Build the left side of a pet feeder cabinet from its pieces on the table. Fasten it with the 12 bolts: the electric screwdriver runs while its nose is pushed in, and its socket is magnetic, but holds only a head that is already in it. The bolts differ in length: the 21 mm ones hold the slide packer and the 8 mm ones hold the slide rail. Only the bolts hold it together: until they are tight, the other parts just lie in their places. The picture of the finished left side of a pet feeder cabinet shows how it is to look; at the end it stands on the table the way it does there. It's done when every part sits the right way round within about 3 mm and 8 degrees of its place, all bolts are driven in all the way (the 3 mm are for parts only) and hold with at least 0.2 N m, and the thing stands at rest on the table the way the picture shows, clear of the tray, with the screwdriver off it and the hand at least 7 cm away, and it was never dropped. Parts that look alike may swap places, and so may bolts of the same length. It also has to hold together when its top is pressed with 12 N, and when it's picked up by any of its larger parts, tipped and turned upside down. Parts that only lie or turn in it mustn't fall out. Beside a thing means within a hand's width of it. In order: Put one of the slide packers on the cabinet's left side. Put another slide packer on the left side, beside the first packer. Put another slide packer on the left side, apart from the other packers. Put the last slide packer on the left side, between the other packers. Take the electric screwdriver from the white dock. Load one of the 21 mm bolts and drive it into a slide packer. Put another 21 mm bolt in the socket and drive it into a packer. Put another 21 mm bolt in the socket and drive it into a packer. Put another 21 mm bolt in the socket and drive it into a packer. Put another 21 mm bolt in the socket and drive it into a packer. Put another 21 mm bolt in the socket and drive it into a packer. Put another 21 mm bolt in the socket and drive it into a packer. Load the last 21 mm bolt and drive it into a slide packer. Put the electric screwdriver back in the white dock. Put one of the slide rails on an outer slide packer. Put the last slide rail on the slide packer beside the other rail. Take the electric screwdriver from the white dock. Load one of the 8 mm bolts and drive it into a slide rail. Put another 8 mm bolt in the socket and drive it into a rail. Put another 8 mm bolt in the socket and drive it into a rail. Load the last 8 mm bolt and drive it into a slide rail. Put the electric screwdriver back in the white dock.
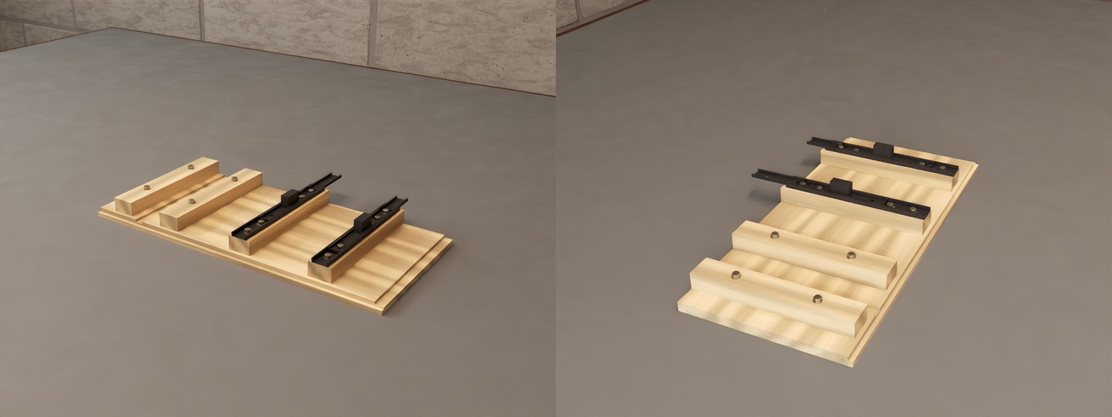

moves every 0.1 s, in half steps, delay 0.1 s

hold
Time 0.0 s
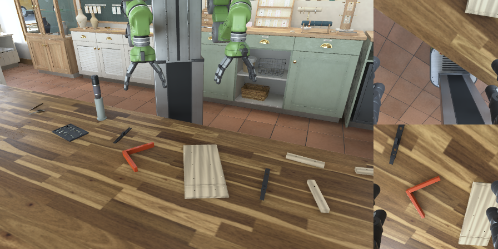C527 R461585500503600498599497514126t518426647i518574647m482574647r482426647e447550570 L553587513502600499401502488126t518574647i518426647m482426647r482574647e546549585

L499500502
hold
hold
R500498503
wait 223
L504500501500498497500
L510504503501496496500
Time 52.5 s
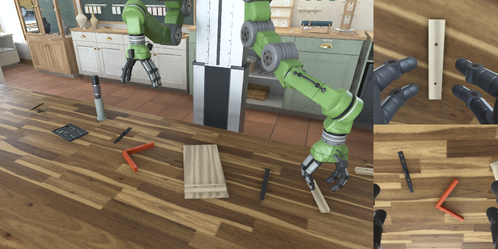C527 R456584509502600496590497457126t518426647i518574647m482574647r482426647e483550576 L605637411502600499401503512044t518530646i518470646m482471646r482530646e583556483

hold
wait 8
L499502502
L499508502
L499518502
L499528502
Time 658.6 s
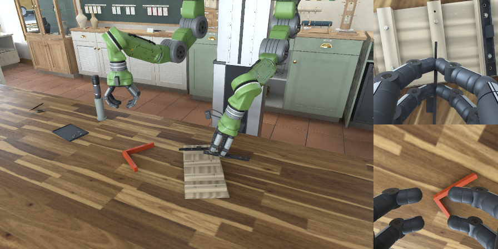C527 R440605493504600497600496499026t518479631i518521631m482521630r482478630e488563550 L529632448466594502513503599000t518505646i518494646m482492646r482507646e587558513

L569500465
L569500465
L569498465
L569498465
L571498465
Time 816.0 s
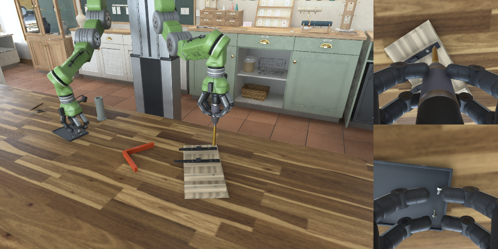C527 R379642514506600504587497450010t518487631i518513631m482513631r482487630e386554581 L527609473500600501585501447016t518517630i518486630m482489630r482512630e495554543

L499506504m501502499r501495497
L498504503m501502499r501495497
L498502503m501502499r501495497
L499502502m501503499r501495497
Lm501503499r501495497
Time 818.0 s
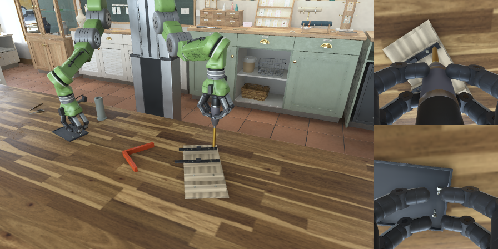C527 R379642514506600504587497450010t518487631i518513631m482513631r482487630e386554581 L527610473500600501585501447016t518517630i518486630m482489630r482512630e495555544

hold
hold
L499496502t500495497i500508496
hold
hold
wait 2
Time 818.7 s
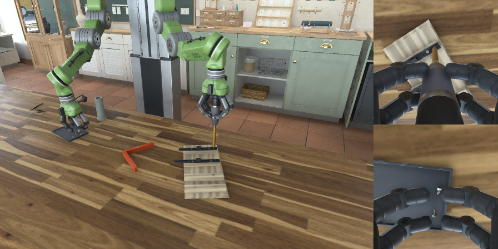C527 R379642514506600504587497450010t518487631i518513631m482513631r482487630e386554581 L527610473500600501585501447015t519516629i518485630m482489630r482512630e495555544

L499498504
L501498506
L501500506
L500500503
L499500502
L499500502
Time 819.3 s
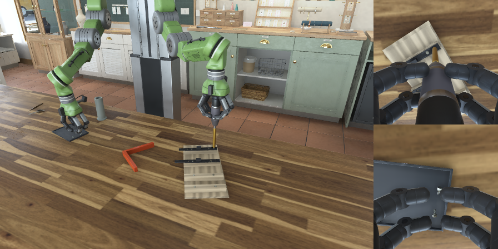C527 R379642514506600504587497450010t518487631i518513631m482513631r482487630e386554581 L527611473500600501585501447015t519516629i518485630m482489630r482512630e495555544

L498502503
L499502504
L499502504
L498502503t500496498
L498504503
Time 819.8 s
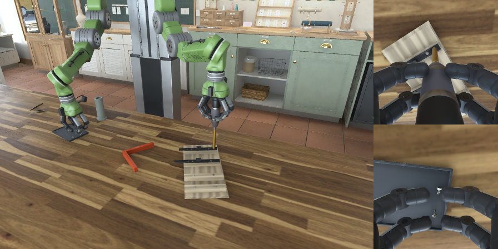C527 R379642514506600504587497450010t518487631i518513631m482513631r482487630e386554581 L527612473500600501585501447015t519516629i518485630m482489630r482512630e495555544

L498506503
L499496502
Lm501503498
Lm501503498r501494497
Lm501503498r501494497
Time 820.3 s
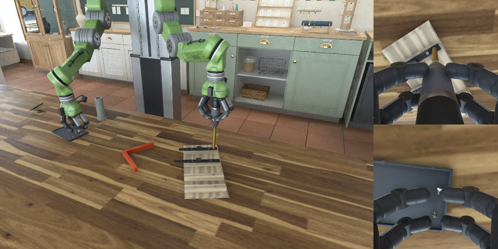C527 R379642514506600504587497450010t518487631i518513631m482513631r482487630e386554581 L527612473500600501585501447015t519516630i518485630m482489630r482512630e495555544

Lm501503498r501494497
Lm501503498r501494497
Lm501503498r501494497
L499500504t499495497i500511494m501506496r501492495
L499506504m501506496r501492495
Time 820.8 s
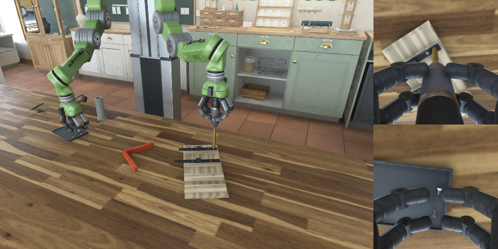C527 R379642514506600504587497450010t518487631i518513631m482513631r482487630e386554581 L527612473500600501585501447015t519516630i518485630m482489630r482512630e495555544

L499508504m501506496r501492495
L498510503500500503500t500494497m501507496r501492495
Lm501507496r501492495
L499510504m501506496r501492495
L499510504502500501500m501506496r501492495
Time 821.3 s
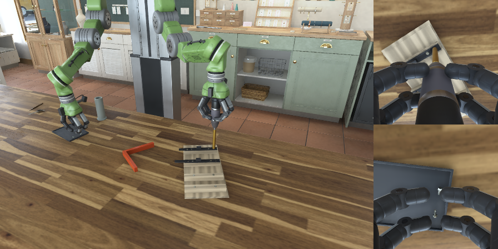C527 R379642514506600504587497450010t518487631i518513631m482513631r482487630e386554581 L527613473499600501585501447015t519516629i518486630m482489629r482512630e495556544

L498510503m501506496r501492495
L496510505m501506496r501492495
L496510505500500503500m501506496r501491495
L498510506m501506496r501491495
L498512506m501506496r501491495
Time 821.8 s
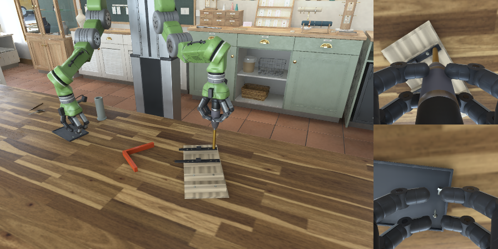C527 R379642514506600504587497450010t518487631i518513631m482513631r482487630e386554581 L527613473499600501585502447015t519516629i518486630m482489629r482512630e495555543

Lm501506496r501491495
L496512505m501506496r501491495
Lm501506496r501491495
L496512505m501506496r501491495
Lm501506496r501491495
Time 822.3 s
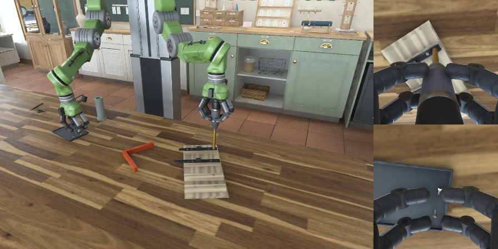C527 R379642514506600504587497450010t518487631i518513631m482513631r482487630e386554581 L527614473499600501585502447015t519516629i518486630m482489629r482512630e496556543

L496512505m501506496r501491495
Lm501506496r501491495
Li501511495m501506496r501491495
Li501511495m501506496r501491495
Li501511495m501506496r501491495e500486500
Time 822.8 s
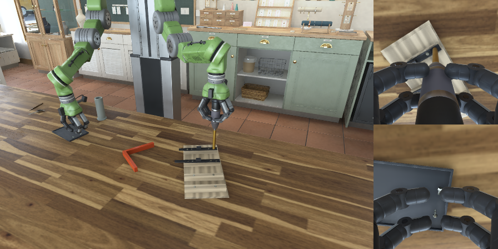C527 R379642514506600504587497450010t518487631i518513631m482513631r482487630e386554581 L527614473499600501585502447015t519516629i518486630m482489629r482512630e496556543

Re500500500 L496512505i501511495m501506496r501491495
R496504499504502498500 Li501511495m501506496r501491495
R488516499511508493500 Li501511495m501506496r501491495
R487514494512510491500 L496512505m500507496
R490518497509506495500
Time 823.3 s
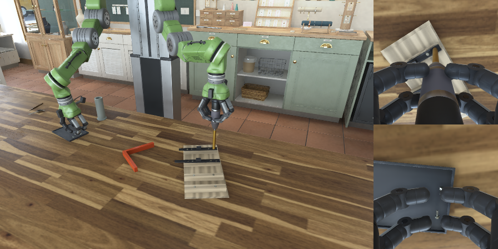C527 R378644514510599509584497447010t518487631i518513631m482513631r482487630e383552575 L527614473499600501585501447015t519516629i518485630m482489629r482512630e495554544

R496514499 L496512505
R499508502 L498512506
R498504503
R494504508 Li500512494
R491504508 L498512506502502501500
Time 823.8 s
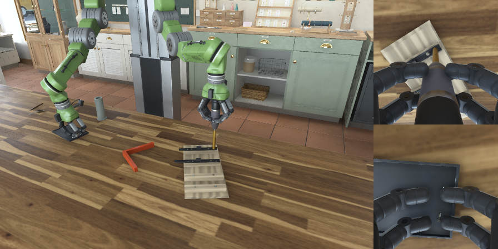C527 R376647514511599511584497446010t518487631i518513631m482513631r482487630e382552573 L527614473499600501585502448015t519516629i518485630m482491629r482511629e495554544

R489502507
R491498505
R495490503500502500500 Lm500505497
R500486503499512502500 Lr500493496
R506486499499530504500
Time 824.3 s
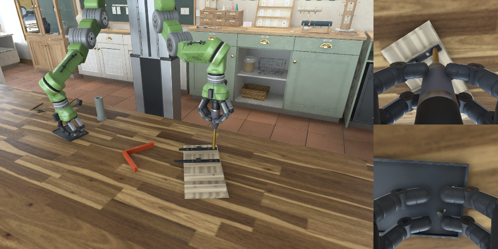C527 R375645515511599510582497443010t518487631i518513631m482513631r482487630e382552575 L527614473499600501585502447015t519516629i518485630m482491629r482511629e495554543

R510490497498544506500
R509492495498550506500
R509494495498552506500 L498514506
R509494495496554505500 Li500512493
R511494496496554505500
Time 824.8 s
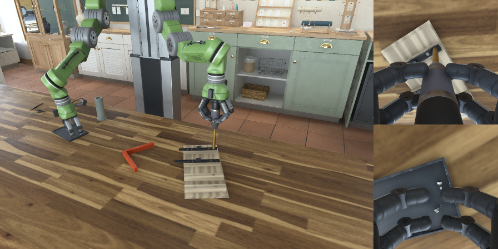C527 R377644514509600505555499416010t518487631i518513631m482513631r482487630e383552577 L527614473499600501585502447015t519516629i518485630m482491629r482511629e495554543

R509494495498554503500
R509494495498554503500
R509494495496554502500
R510496497497552500500
R508494496497546500500
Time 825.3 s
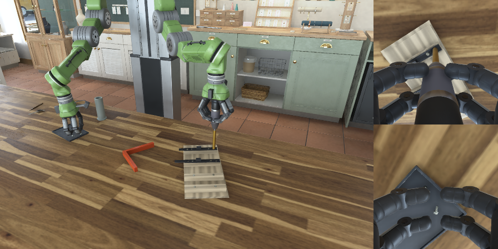C527 R380642512506600498505497400010t518487631i518513631m482513631r482487630e385551581 L527614473499600501585502447015t519516629i518485630m482491628r482511629e495554543

R507496498499534502500
hold
R500500500500504500500
R500498500
hold
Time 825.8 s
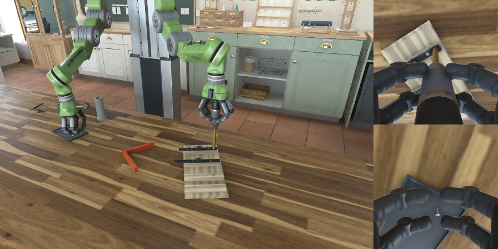C527 R381642511506600496489497401010t518487631i518513631m482513631r482487630e385551582 L527614473499600501585502447015t519516629i518485630m482491628r482511629e495554543

hold
hold
hold
Lm500505498
Lr500493497
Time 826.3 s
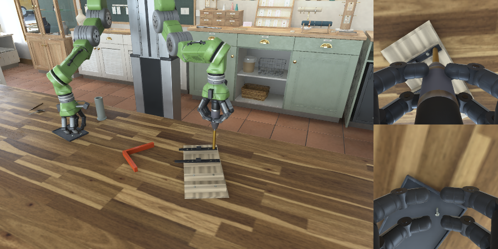C527 R381642511506600496490497401010t518487631i518513631m482513631r482487630e385551582 L527614473499600501585502447015t519516629i518485630m482491628r482511629e495554543

Li500513493
hold
hold
hold
hold
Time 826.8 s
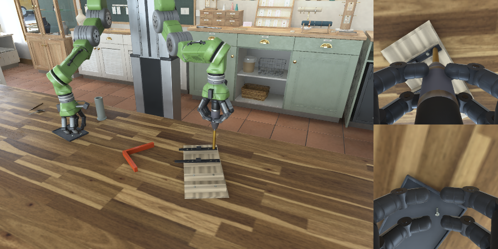C527 R381642511506600496490497401010t518487631i518513631m482513631r482487630e385551582 L527614473499600501585502447015t519516629i518485630m482491629r482511629e495554543

Li500513492
Lm500504498
hold
hold
hold
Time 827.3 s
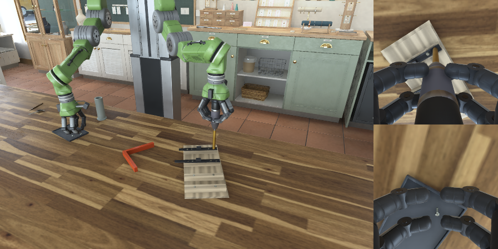C527 R381642511506600496490497401010t518487631i518513631m482513631r482487630e385551582 L527614473499600501585502447015t519516629i518485630m482491629r482511629e495554543

hold
Li500512494m500506496r500492495
hold
hold
hold
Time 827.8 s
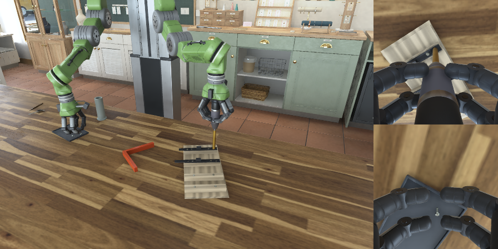C527 R381642511506600496490497401010t518487631i518513631m482513631r482487630e385551582 L527614473499600501585502447015t519516629i518485630m482490628r482511629e495554543

R500504500500500497500
R500510500498502493500
R498516499499504489500
R498520499499504489500
R498520499497504490500
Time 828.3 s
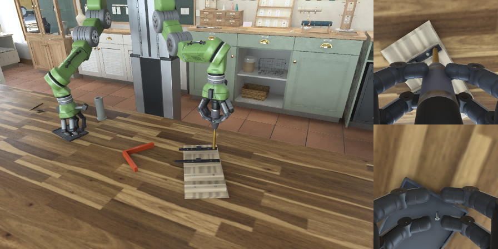C527 R381645511512599495487497401010t518487631i518513631m482513631r482487630e383552581 L527614473499600501585502447015t519516629i518485630m482490628r482511629e495554543

R500520503499502494500
R500514500
R500508500
R500506503 Lr500492496
R500506503
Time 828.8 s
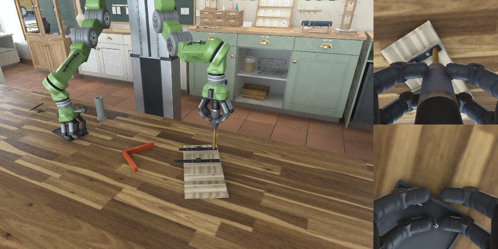C527 R381648511514599495486497401010t518487631i518513631m482512630r482487630e382552580 L527614473499600501585502447015t519516629i518485630m482490628r482511629e495554543

Rm500501501
Rr500499502
Rt500501500i500499500r500499501
Rt500503498i500496498m500497499r500503499
Rt500505498i500494497m500495498r500505498
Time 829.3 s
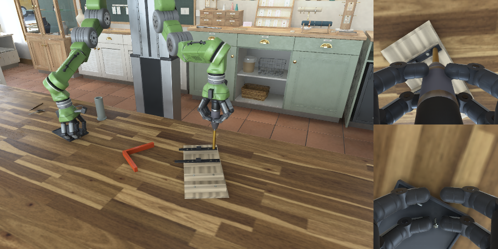C527 R381648511514599495487497401009t518487631i518512631m482512630r482487630e383553579 L527614473499600501585502447015t519516629i518485630m482490628r482511629e495554543

Rt500504498i500494497m500495498r500505498
Rt500503499m500496499r500504499
Ri500497499
Ri500499500m500499501
Rt500502500i500498500m500498500r500502500
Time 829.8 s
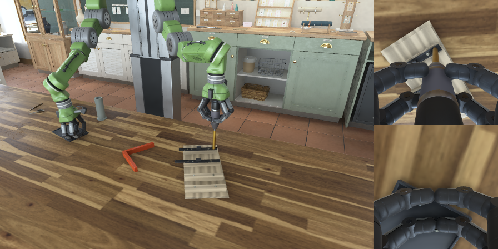C527 R381648511514599495487497401000t518492629i518506628m482507627r482492627e383553579 L527614473499600501585502447015t519516629i518485630m482490628r482511629e495554543

Ri500498500m500497500r500503500
Rt500502500
Rt500503499i500497499
Rm500497499
Rt500502499r500503499
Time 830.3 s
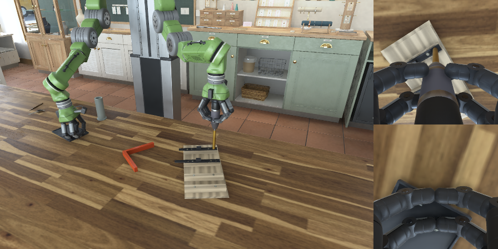C527 R381648511514599495487497401000t518493629i518506629m482507628r482493628e382553579 L527614473499600501585502447015t519516629i518485630m482490628r482511629e495554543

hold
hold
Lt500495498i500510495m500504497r500494497
Lt500497499i500508496m500502499r500496498
Lt500498499i500506497m500500499r500498499
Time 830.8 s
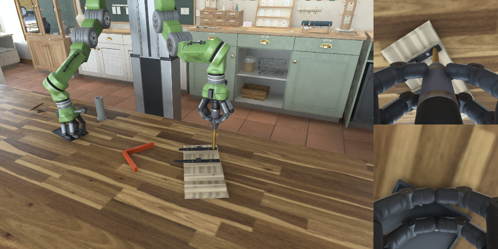C527 R381648511514599495487497401000t518493629i518506629m482507628r482493628e382553579 L527614473499600501585502447015t519516629i518485630m482491628r482511629e495554543

Lt500499500i500505498m500499500r500499500
Li500504498
Li500503499m500498501r500501500
Lt499500500m500497501
hold
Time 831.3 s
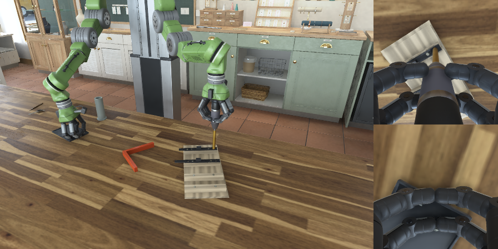C527 R381648511514599495487497401000t518493629i518506629m482507628r482493628e382553579 L527614473499600501585502447015t519516629i518485630m482490628r482511629e495555543

Lt500500501r500501501
Li500502500
Lm500496502
hold
Lt500498499i500506498m500499500r500498499
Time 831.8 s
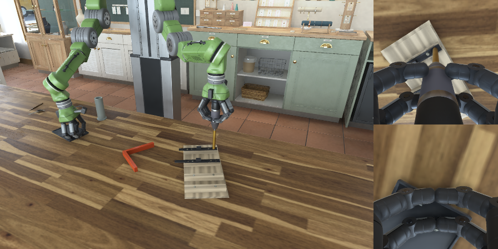C527 R381648511514599495487497401000t518493629i518506629m482507628r482493628e382553579 L527614473499600501585502447016t519516630i518485630m482490628r482511629e495555543

Lt500495497i500510495m500504498r500494497
Lt500494497i500512494m500506497r500492496
hold
hold
hold
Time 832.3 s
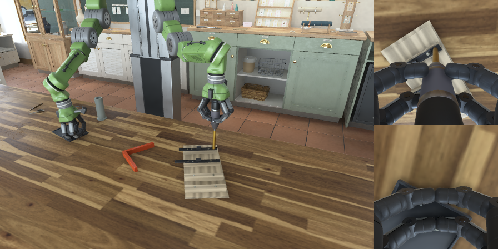C527 R381648511514599495487497401000t518493629i518506629m482507628r482493628e382553579 L527614473499600501585502447015t519516630i518485630m482491628r482512629e495555543

hold
hold
hold
Le500488500
Re500504500
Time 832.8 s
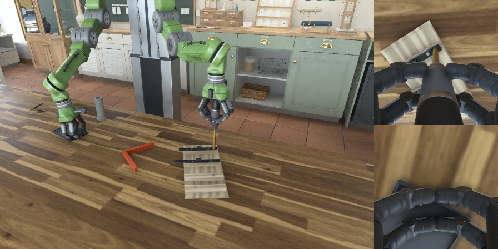C527 R381648511514599495486497401000t518493629i518506629m482507628r482493628e382552579 L527614473498600501585502447015t519516630i518485630m482491628r482512629e496554543

hold
L498516506
L499514504
hold
hold
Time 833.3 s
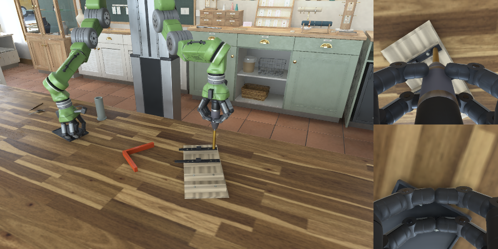C527 R381648511514599495487497401000t518493629i518506629m482507628r482493628e383553580 L527614473498600501585502447015t519516630i518485630m482491628r482511629e496553543

R502498501 L498508506
R502494501 L499504507500500503500
R502488501 L509500507498500509500t499494496
R500484503 L520500511496500518500
R499478504 L527502514493500525500
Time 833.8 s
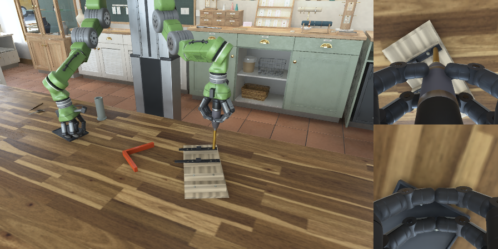C527 R381647511514599495487497401000t518493629i518506629m482507629r482493629e383553580 L528614474495600500585505447016t519516630i518485630m482490629r482511629e496553544

R499472504 L532504515492500529500t500493496
R499468502 L534508514492500529500
R499472502 L534510514492500529500
R500482500 L533512516492500529500
L532514515492500529500
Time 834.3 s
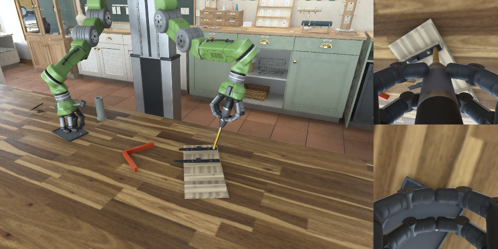C527 R381640511514599495486497401000t518493629i518506629m482507629r482493629e383551583 L535614476470595493581522446016t519516630i518485630m482491629r482511629e506550542

L530514514493500528500m500505497
R499498502 L524512511494500523500
L515504510
L507494508
L505484507500500500500
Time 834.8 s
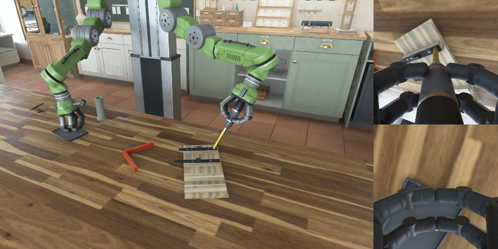C527 R381640511514599495487497401000t518493629i518506629m482507629r482493629e383551583 L541616478453587489576534445015t519516630i518485631m482491629r482511629e517546540

L505474507
L503468505
L502470504
L502480504
L502490501
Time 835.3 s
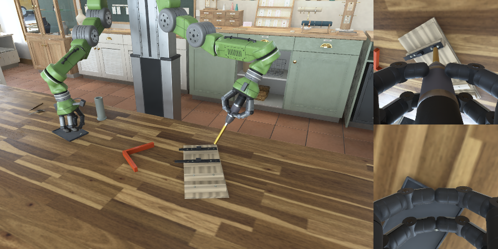C527 R381640511514599495487497401000t518493629i518506629m482507629r482493629e383551583 L542610478453587488576534445015t519516630i518485631m482491629r482511629e518544541

hold
hold
hold
hold
hold
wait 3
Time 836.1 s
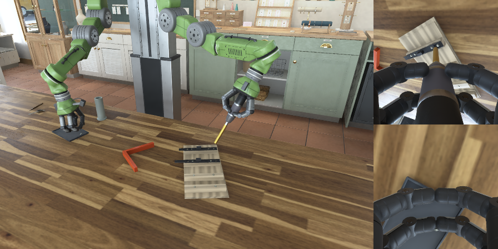C527 R381640511514599495487497401000t518493629i518506629m482507629r482493629e383551583 L542610478453587489576534445015t519516630i518485631m482491629r482511629e518544541

hold
Lt500493495
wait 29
R500498503498498499500 L495494503
R503496502494492498500 L488492503501500498500
R507492501490484497500 L475490503504500498500
R511490499484472498500 L460488502505500497500
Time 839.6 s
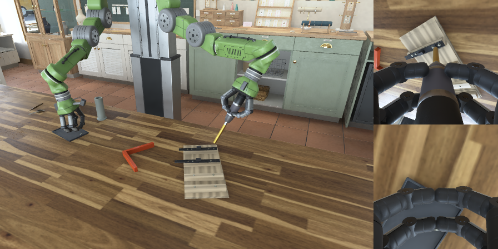C527 R382639510516598492492494401000t518493629i518506629m482507629r482493629e383551584 L540609478453588490576534445015t519516630i518485631m482491629r482511629e516544541

R514488498478462495500 L444486499507498498500m500504498
R517484495471452495500 L428484497510498497500
R521482493464444497500 L416480497511498496500
R522482492456436501500 L403480497512498497500
R524482489452430503500 L394478495514498498500
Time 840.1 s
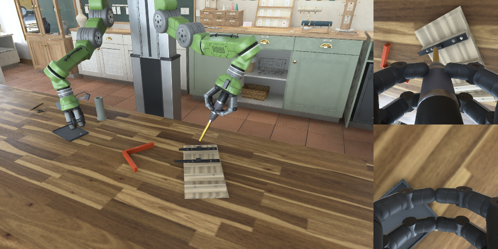C527 R386636508524595478529471409000t518493629i518506629m482507629r482493629e384554591 L524606477456590495578535449015t519516630i518485631m482491629r482511629e507545543

R523484487448430507500 L391478496515498497500
R522488485446432511500 L391478496514498496500
R521490483445432515500 L393480494514498496500
R520490481442434518500 L391480493515498497500
R519490476441438520500 L391480493515496497500
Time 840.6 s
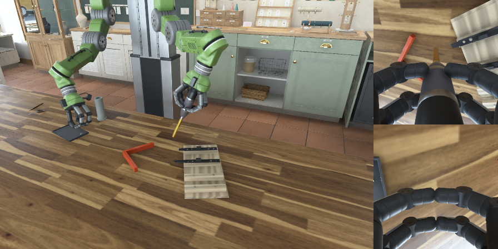C527 R392632502538579453578445471000t518493629i518506629m482507629r482493629e386562603 L493601476461592507581538456015t519516630i518485631m482491629r482511629e492542545

R518490474440442524500r500503499 L391480493514496496500
R518488471438444527500t500503499i500496499m500497499r500503499 L391480496514498496500
R519488469438448530500m500497499r500503499 L390480497515498497500
R516488470440454531500i500496498m500496499 L390480494514496496500
R515490471446460529500i500495498r500504499 L390480494514496496500
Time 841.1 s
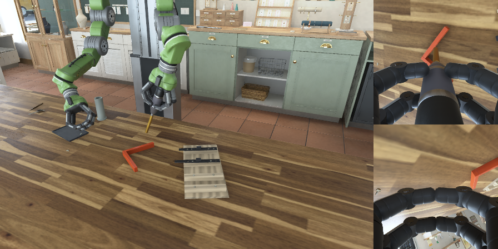C527 R397629494548562438588464531000t518494630i518506629m482506629r482494629e386567605 L468598475464592517584539463015t519516630i518485631m482491629r482511629e484538542

R513490474455470525500t500503498 L390478494514498496500
R511490480463478521500m500496498r500504498 L390478494514498496500
R509494489472484516500 L390480494514496496500e455484460
R505494494481490511500e499504494 L391480496512496494500
R502496497 L393482497512496494500e449490455
